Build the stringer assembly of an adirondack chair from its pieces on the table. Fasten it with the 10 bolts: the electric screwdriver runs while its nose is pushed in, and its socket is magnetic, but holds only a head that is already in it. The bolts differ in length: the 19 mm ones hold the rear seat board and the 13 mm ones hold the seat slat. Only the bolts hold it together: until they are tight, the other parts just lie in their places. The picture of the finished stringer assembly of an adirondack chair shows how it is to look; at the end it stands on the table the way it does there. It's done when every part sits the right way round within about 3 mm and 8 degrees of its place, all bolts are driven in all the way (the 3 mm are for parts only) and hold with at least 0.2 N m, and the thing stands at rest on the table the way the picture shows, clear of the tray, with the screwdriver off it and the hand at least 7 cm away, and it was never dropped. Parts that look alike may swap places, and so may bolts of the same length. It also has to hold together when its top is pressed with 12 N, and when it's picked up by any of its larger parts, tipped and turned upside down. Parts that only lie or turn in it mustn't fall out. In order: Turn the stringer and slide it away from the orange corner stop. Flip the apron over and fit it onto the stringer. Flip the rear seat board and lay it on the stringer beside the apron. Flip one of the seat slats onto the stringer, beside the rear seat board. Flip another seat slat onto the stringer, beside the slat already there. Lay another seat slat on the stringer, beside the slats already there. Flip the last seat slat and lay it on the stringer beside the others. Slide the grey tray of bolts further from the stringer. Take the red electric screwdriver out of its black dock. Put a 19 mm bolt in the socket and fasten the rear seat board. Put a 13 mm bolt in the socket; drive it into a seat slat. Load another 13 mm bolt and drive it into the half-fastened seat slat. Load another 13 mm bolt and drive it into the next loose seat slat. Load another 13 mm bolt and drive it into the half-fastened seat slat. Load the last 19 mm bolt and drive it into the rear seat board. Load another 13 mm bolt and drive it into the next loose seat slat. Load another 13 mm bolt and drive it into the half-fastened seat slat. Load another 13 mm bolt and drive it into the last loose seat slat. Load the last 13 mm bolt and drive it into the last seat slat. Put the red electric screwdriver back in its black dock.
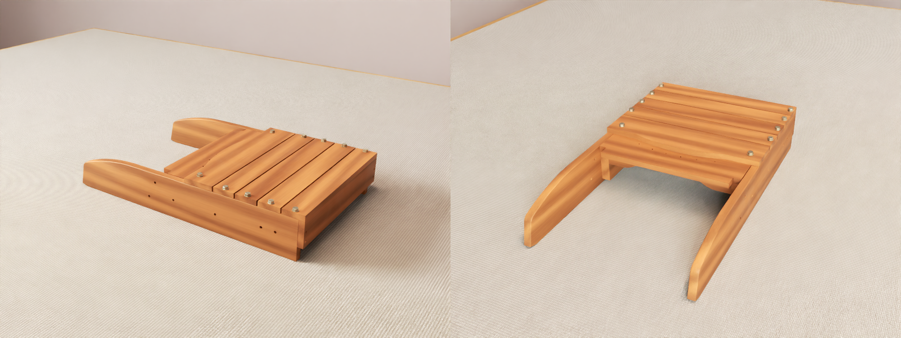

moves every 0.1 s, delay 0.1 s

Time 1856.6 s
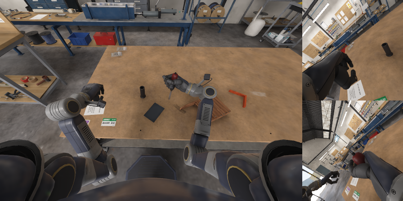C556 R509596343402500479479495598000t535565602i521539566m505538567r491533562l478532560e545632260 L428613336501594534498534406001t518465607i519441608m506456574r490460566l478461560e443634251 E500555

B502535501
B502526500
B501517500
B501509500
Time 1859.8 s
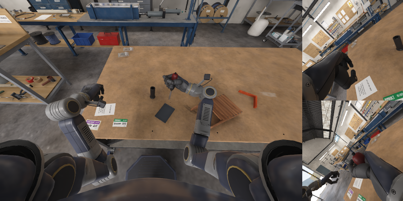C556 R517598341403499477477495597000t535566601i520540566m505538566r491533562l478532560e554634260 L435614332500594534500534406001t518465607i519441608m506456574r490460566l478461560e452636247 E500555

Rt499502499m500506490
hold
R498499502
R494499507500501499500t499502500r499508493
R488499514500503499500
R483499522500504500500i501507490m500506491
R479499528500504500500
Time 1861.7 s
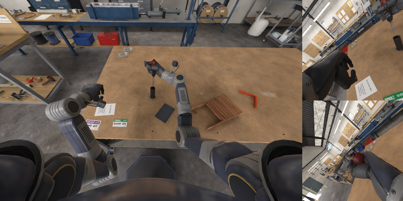C556 R490602378400499495495495600000t534565602i520540566m505538566r490533562l478532560e545625279 L436614332500594534500534406001t518465607i519441608m506456574r490460566l478461560e452636247 E500555

hold
R500499499r499508493
hold
Rl500510489
hold
Rr500508493
hold
hold
hold
hold
Rm500507492
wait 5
Rr499508492
Rm500506491
Rt500502498
hold
hold
hold
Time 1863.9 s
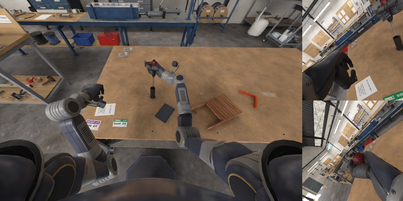C556 R490602378400499496496495600000t535565601i520540566m506538567r490533562l478532560e545625279 L436614332500594534500534406001t518465607i519441608m506456574r490460566l478461560e452636247 E500555

Rr498508493
hold
Rt499501499
Ri500507490l499510489
Rt499501500
hold
Rr499508493
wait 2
R500500498t500502499r500508493
R500503497
R499509497i501507490
R499515497
R499519497
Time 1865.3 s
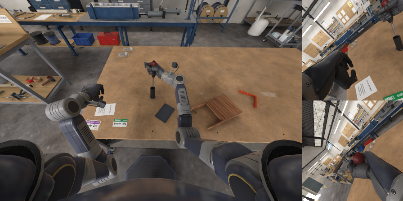C556 R490604378400499496496495600000t535565602i520540566m506538567r491533563l478532560e545625278 L436614332500594534500534406001t518465607i519441608m506456574r490460566l478461560e452636247 E500555

R500520498m499506491
R500522499
R500523499l500510488
R500523498
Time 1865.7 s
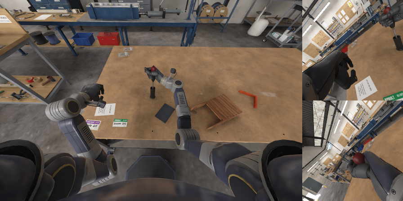C556 R490613377400499496496495600000t535565602i520540566m505538567r491533563l478532560e545626276 L436614332500594534500534406001t518465607i519441608m506456574r490460566l478461560e452636247 E500555

R501523498t499503499m500506491
R501521499
R500518499
R500514499t499502498
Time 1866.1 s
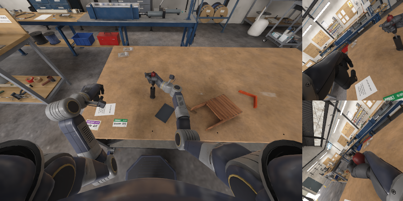C556 R490624377400499496496495600000t535565602i520540566m505538566r491533563l478532560e545626276 L436614332500594534500534406001t518465607i519441608m506456574r490460566l478461560e452636247 E500555

R501510499r499508492
R501506499
R501504499i501507491
R500504499
